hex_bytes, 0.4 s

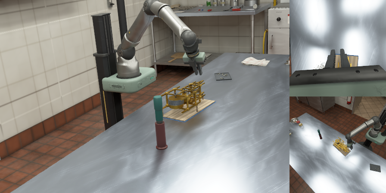R 240 535 1907, 23 91 35, 87 -3 -50, 13. Base. Camera 1443, -3 32 95, 100 9 0

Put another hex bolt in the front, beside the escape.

B607B9ABC99468235AE16800800800
